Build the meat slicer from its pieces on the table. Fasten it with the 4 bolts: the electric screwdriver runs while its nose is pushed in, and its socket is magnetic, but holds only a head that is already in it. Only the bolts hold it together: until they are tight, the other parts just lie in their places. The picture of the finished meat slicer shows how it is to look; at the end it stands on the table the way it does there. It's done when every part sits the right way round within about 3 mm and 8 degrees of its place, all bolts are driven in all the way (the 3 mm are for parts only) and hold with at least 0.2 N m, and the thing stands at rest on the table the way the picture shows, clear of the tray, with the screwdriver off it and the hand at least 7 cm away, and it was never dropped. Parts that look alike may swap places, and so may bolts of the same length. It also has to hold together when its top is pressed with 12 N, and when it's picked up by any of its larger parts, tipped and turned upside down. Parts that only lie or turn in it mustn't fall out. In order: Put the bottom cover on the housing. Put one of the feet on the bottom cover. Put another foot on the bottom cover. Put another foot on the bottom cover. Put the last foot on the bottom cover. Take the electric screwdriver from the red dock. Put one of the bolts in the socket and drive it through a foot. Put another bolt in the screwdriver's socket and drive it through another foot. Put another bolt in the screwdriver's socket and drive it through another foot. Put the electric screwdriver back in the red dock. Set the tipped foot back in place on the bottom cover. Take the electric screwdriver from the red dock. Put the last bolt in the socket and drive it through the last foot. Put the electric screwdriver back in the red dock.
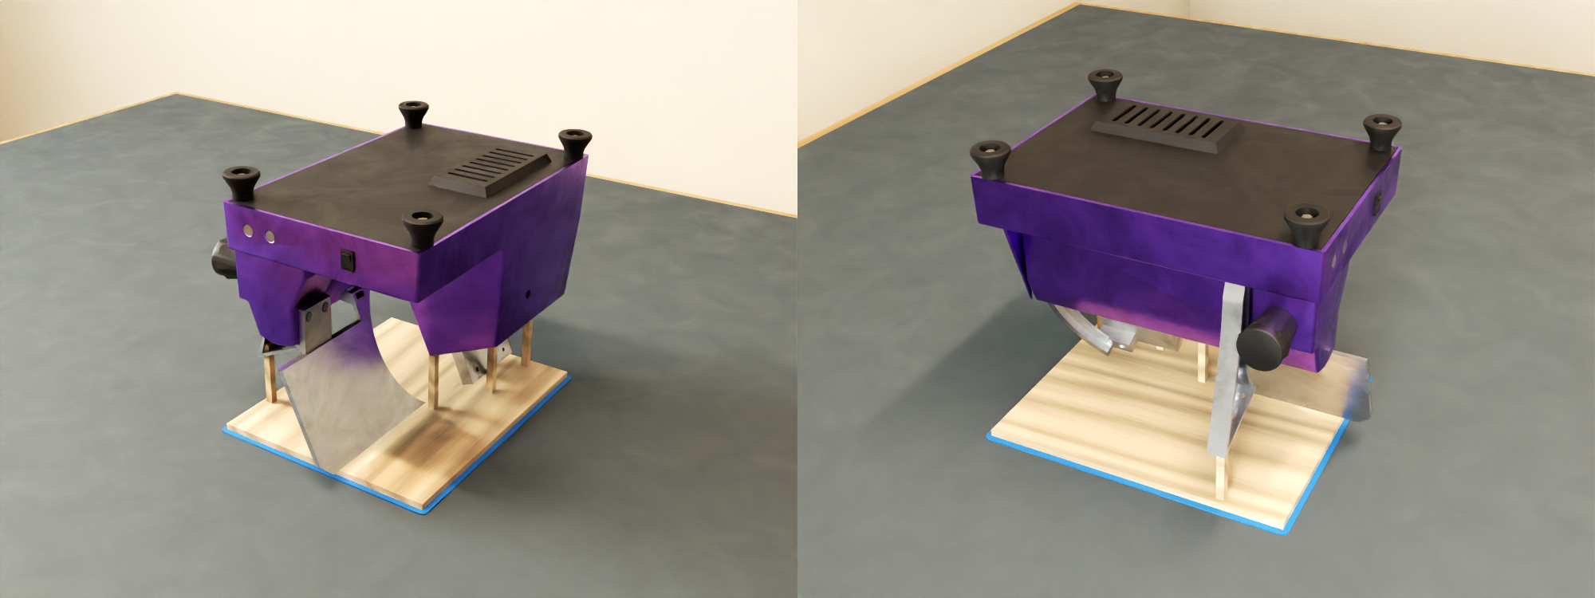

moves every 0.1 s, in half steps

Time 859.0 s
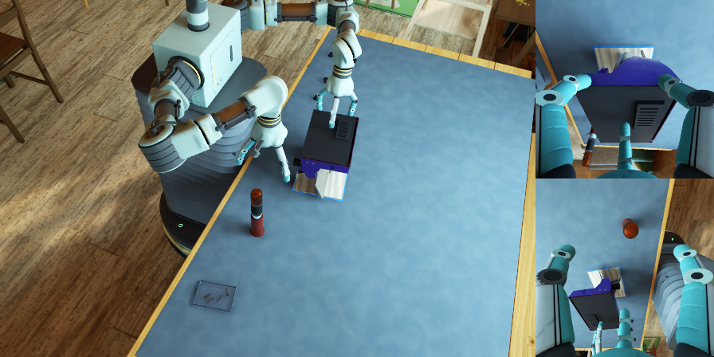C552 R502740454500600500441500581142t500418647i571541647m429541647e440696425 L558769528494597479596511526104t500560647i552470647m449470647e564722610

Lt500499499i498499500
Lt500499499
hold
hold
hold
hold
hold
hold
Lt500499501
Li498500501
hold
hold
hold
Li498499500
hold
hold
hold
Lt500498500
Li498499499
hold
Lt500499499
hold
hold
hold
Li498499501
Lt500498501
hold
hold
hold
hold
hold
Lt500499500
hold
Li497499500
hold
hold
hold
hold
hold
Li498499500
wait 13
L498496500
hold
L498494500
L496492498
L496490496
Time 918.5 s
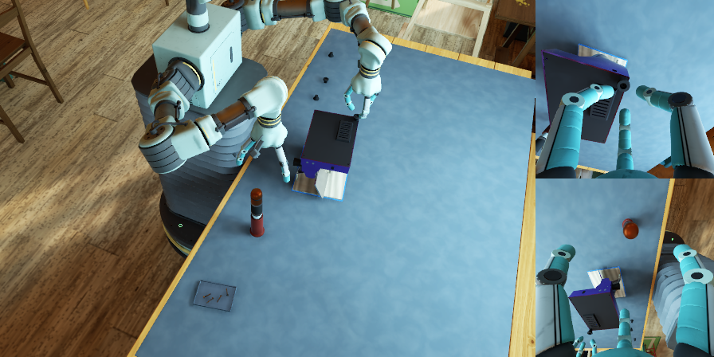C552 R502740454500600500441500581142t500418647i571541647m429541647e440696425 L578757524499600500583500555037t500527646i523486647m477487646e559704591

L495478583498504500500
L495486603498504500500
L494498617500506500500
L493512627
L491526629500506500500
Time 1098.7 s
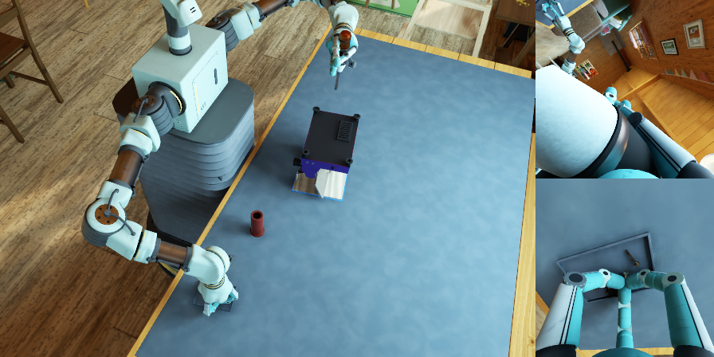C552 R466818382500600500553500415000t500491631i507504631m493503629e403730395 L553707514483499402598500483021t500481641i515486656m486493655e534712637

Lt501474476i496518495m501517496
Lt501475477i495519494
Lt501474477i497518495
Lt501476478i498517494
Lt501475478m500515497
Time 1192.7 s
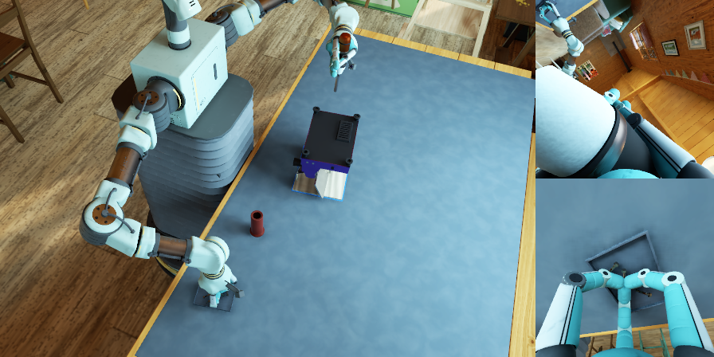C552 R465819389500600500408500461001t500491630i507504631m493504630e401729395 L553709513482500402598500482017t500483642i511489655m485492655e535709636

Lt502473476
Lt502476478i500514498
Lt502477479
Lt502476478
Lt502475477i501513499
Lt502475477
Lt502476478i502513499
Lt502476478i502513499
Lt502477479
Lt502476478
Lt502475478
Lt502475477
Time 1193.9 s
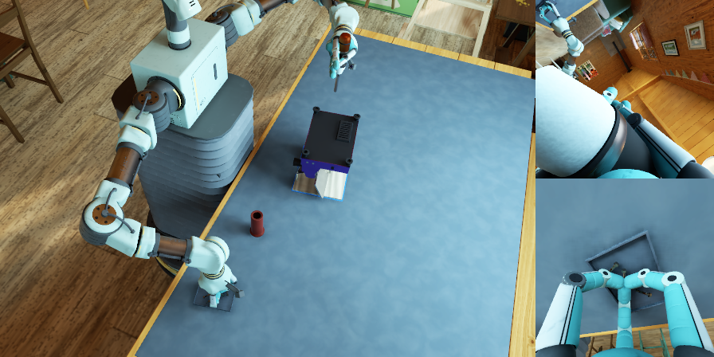C552 R465819389500600500408500461001t500491630i507504631m493504630e401729395 L553709513482500402598500482020t500483642i515486656m485492655e535709636

Lt502474477
Lt502473476i499515498
Lt502475477
Lt502474476
Lt502475477
Lt502477478i498516497
Lt502477479
Lt502478479i498516497
Lt502478479
Lt502476478m500514498
Lt502478480
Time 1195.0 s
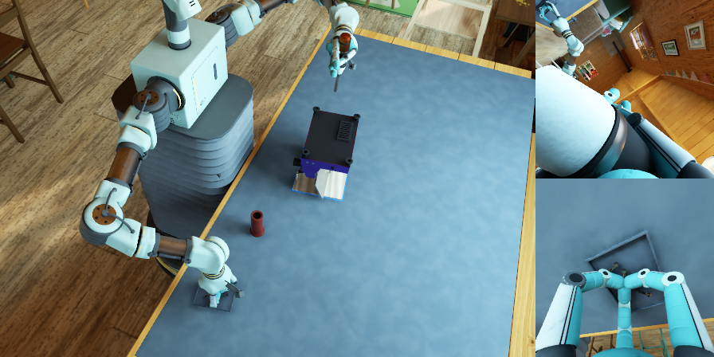C552 R465819389500600500408500461001t500491630i507504631m493504630e401729395 L553709513482500402598500482022t500477638i512489655m485492655e535709636

Lt502478480
Lt502477479m500515498
Lt502475478m500515498
Lt502474477
Lt502476478m503516497
Lt502476478m503516497
Lt502476478i501514499
Lt502478480m503516497
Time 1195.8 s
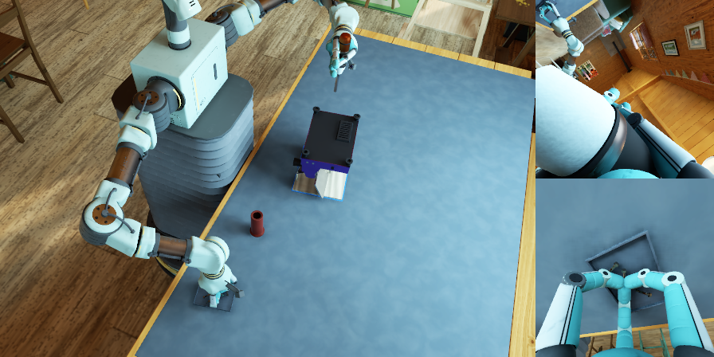C552 R465819389500600500408500461001t500491630i507504631m493504630e401729395 L553709513482500402598500482025t500478639i513488655m481490657e535709636

Lt502478480i501514498
Lt502478480i498516497m504517496
Lt502477480m505517496
Lt502477479i499515498
Lt502476479i500514498m504517495
Lt502475478m504516495
Lt502476479
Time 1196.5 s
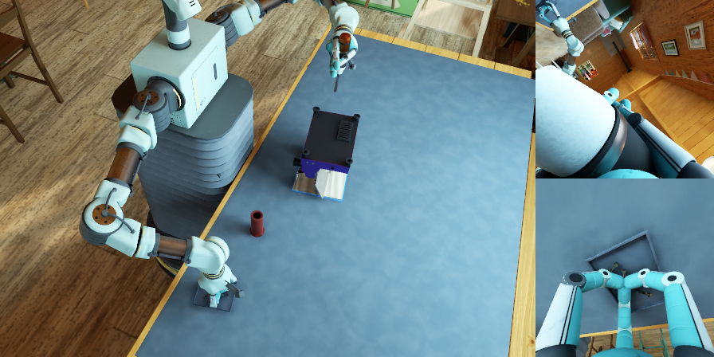C552 R465819389500600500408500461001t500491630i507504631m493504630e401729395 L553709513482500402598500482016t500480641i512488655m489495653e535709636

Lt502476479m500514497
Lt502476478m498513498
Lt502474478m497512499
Lt502474477
Lt502476479i501513499m498513498
Lt502476479i502513499m499513498
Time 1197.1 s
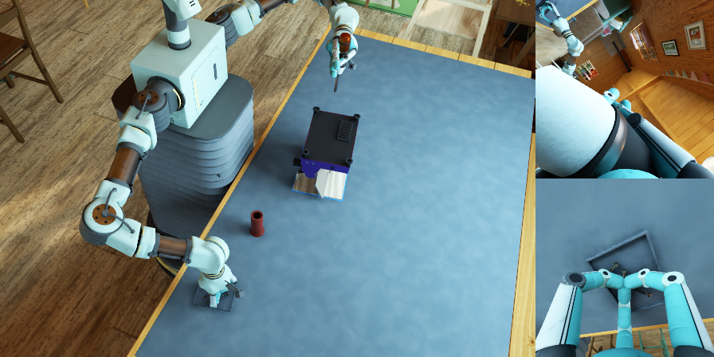C552 R465819389500600500408500461001t500491630i507504631m493504630e401729395 L553709513482500402598500482018t500481641i513488655m487493655e535709636

Lt502475477m500514497
Lt502472476
Lt502473477i499515498
Lt502476478m497512499
Lt502476478
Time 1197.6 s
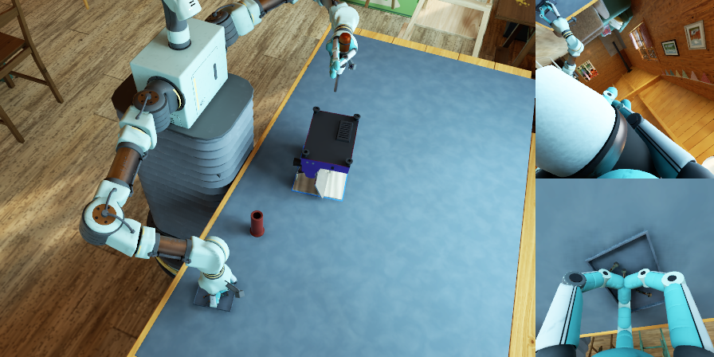C552 R465819389500600500408500461001t500491630i507504631m493504630e401729395 L553709513482500402598500482020t500482642i515486656m486493655e535709636

Lt502473476i499515498
Lt502474477i497516497m499514498
Lt502475477
Lt502474476i498515497
Lt502473476i499515497m501515497
Lt502474476i500514498m502515497
Lt502476478i500514498
Lt502476478i501513499
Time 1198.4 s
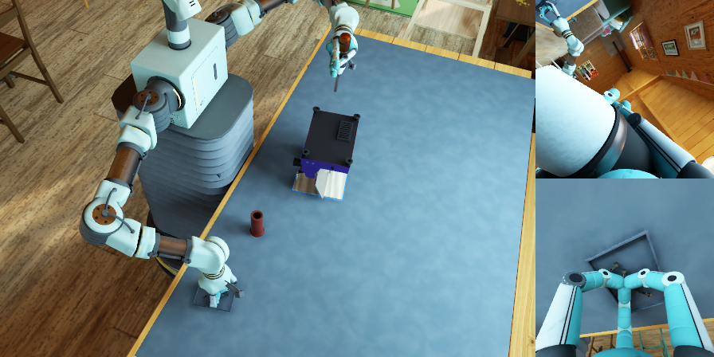C552 R465819389500600500408500461001t500491630i507504631m493504630e401729395 L553709513482500402598500482020t500479640i512488655m485492655e535709636

Lt502475477i500514498m501515497
Lt502474476i500514498
Lt502475477i500514498
Lt502476477m501514497
Lt502477479
Lt502477479
Lt502477479i502513499
Lt502475478
Lt502473476
Lt502473476
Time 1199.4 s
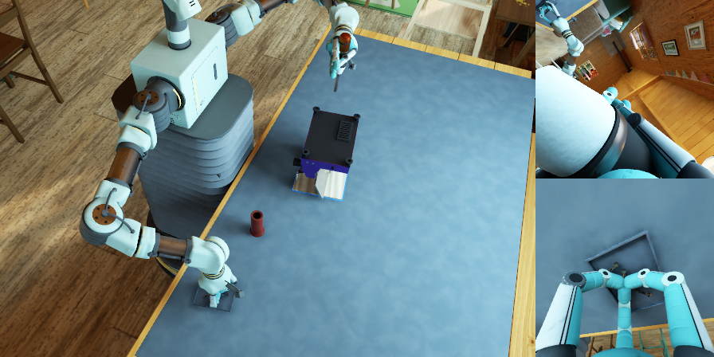C552 R465819389500600500408500461001t500491630i507504631m493504630e401729395 L553709513482500402598500482019t500483642i514487656m486493655e535709636

Lt502472476i499515498
Rt500502500 Lt502474476
Lt502474476m499513498
Lt502473475
Rm503499499 Lt502475476m498513498
Ri497498499 Lt502476477m498513498
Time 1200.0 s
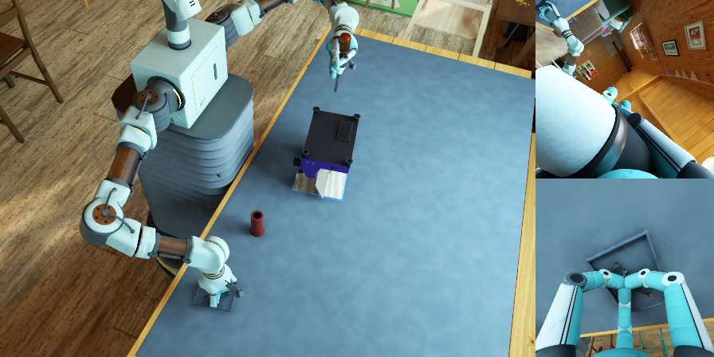C552 R465818389500600500408500461001t500492631i507504631m493504631e401729395 L553709513482500402598500482023t500477638i515487656m486493655e535709636

Lt502477478i498515497
Lt502477479
Rt500502499i497498498m503498498 Lt502478479i498515497
Lt502477479
Lt502475478i499515498
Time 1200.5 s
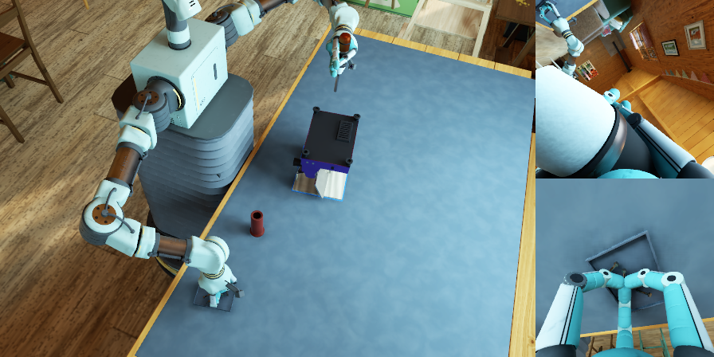C552 R465818389500600500408500461000t500491631i507503631m493504631e401729395 L553709513482500402598500482019t500479640i511489654m485492655e535709636

Lt502476478
Lt502473476i500514498
Lt502473476i500514498
Lt502474476
Lt502474476i501513499m499513499
Lt502477478
Lt502477479i500514498m500514498
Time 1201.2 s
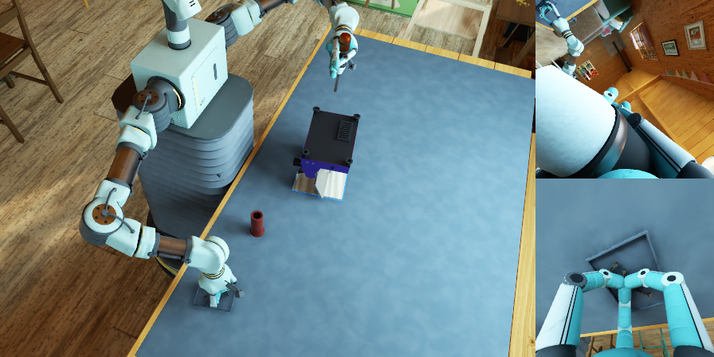C552 R465818389500600500408500461000t500491631i507503631m493504631e401729395 L553709513482500402598500482025t500478639i515486656m482490656e535709636

Lt502477479
Lt502477479m503516497
Lt502474477m503516497
Lt502474477m504516497
Lt502473476m505517496
R498498502 L496494496t502472475
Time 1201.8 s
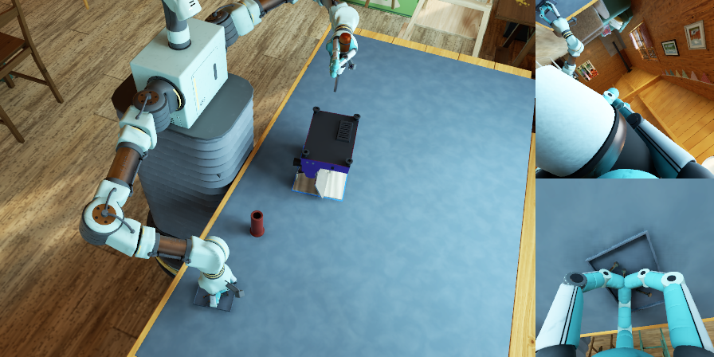C552 R465818389500600500408500461000t500491631i507503631m493504631e401729395 L553709513482500402598500482021t500485644i513488655m481490657e535709636

R498496502 L493492489502502500500t502471475m508518495
R498486502 L485488471502504500500t502472475m509519495
R498474502 L477484450502506500500t502475476m505517496
R500456504500498498500 L468480429502508500500t502474476m509519494
R501438510502496496500 L460472409502510498500t502475476m503516496
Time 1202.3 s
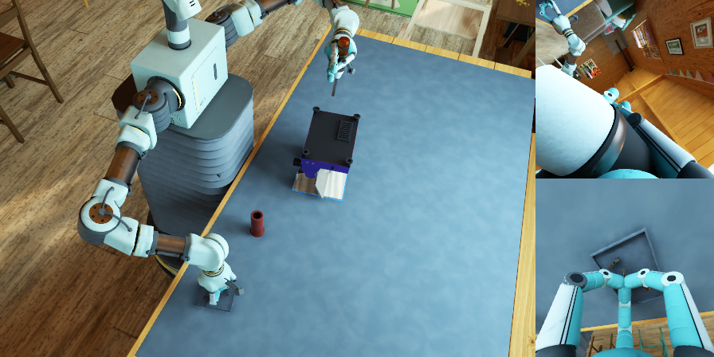C552 R465814390500600500408500460000t500491631i507503631m493504631e400728395 L549707504479501402598500479022t500479640i513488655m484491656e538707631

R510422521507488491500 L455468400504510498500t502476478m509519494
R519412536515480485500 L451468396504510498500t502475477m503516496
R531410553522468476500 L447466396502510500500t502476478m508519493
R540412567525460468500 L447468396502512500500t502474476m502515495
R547414576527454460500 L444466394502512500500t502473476m505517494
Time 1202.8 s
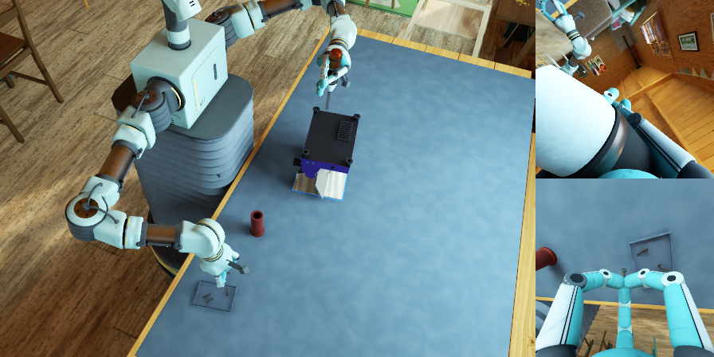C552 R471798399513598513418519445000t500491631i507503631m493504631e394726396 L539701482471502404596500471018t500479640i513488655m489495653e545702611

R551414580526452456500 L446466392502512500500t502474476m499513496
R552414584526452452500 L446466392502512500500t502475477m496512498
R550412586523452448500 L447468396500510500500t502473475m495511499
R552414586521454446500 L449470398500510500500t502474475m494511500
R552414586519456444500 L449472398500510500500t503475477m494511500
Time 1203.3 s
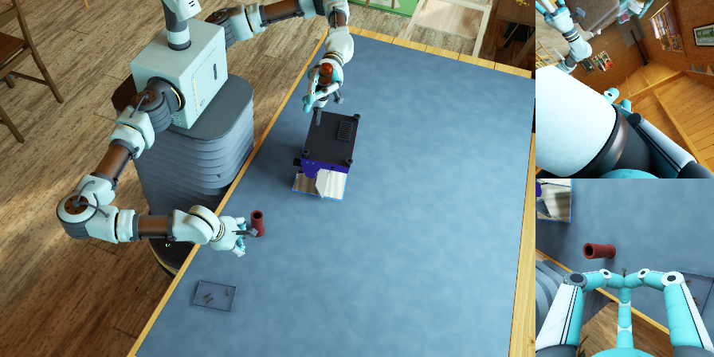C552 R481782414535587535449549430000t500491631i507503631m493504631e390725398 L530696462464502407593501464020t500477638i513488655m488494653e548697588

R554416584517460442500 L449472396500512500500t503477478e485474381
R554416584515462440500 L451472396500510500500t502477478
R554416584512464437500 L453474402500510498500t502474476
R552414584510466435500 L456474412498508498500t502476477
R552416584510468433500 L464476431498508500500t502477478
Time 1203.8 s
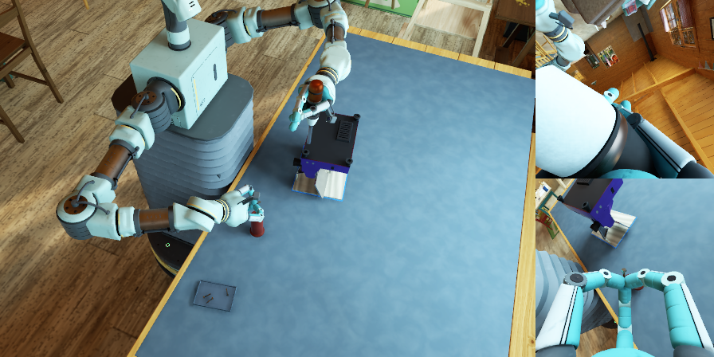C552 R494763433556560557499569427000t500492631i507503631m493504631e390725398 L520690439456501410590500456022t500477638i513488655m486493655e545693565

R552418584508472433500i496499498 L474482454t502477479
R552418586506476431500 L486488475t503478479m499513499
R552418586504480431500 L493492491t502477479
R552420586504484431500e545500488 Lt502474477
R552426584504486435500 Lt502476478m500514498
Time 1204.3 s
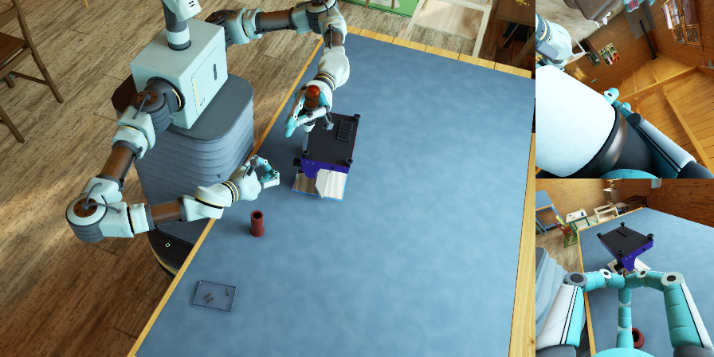C552 R505746451567528569543561433000t500492631i507503631m493504631e396725396 L517689434454500411589501454022t500483643i513488655m480489657e543693558

R551438576503492446500 Lt502474476
R548450566502496460500 Lt502473476m503515497
R539464551500498474500 Lt502476477
R529474538 Lt502477479m504516496
R516484525 Lt502477479m506516496
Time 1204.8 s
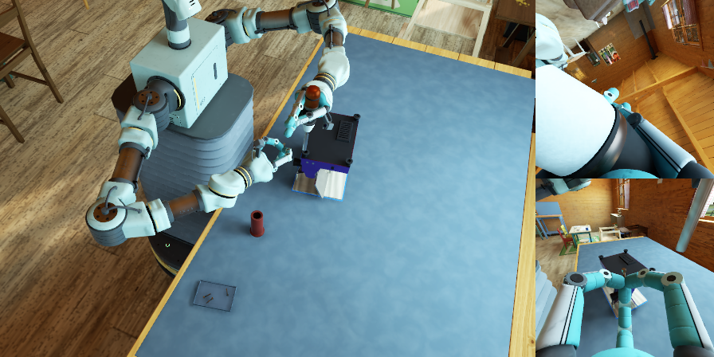C552 R514737461569512571558550435000t500492631i507503631m493504631e407727394 L517689434454500411589501454024t500479640i513488655m481490657e543692558

Lt502477479m506516496
Lt502476478m506516495
R500496504 Lt502475477m506516495
Lt502474477m504516495
Lt503476478m505516494
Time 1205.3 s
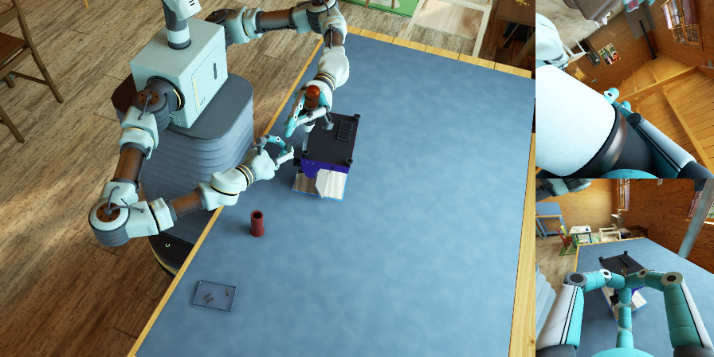C552 R515737462569512571558550436000t500492631i507503631m493504631e409727394 L517689434454500411589501454019t500482642i513488655m485492656e543692558

Lt502476478m503515495
Lt502474476m502514494
Lt503475477m501513495
Lt503477479m498512497
Lt503478479m495510500
Lt502478480m493509501
Lt502477479m493509501
Lt502478480
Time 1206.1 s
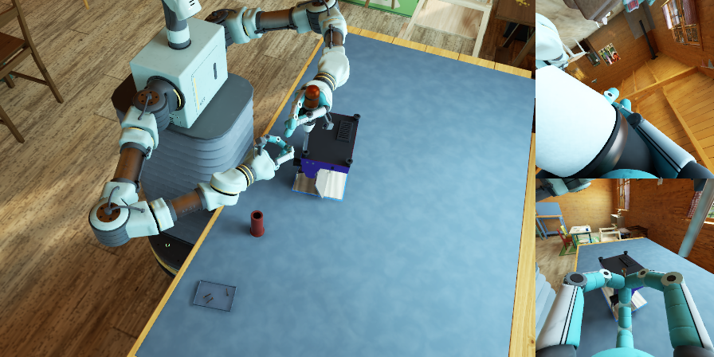C552 R515737462569512571558550436000t500492631i507503631m493504631e409727394 L517689434454500411589501454017t500479640i513488655m490495652e543692558

Lt502477479m495510500
Lt502477479
Lt502477479m496511500
Lt502478480
Lt502478481m498512499
Lt502478481m498512499
Lt502476479m498512499
Lt502473478m499513498
Lt502474478m499513498
Lt502474477
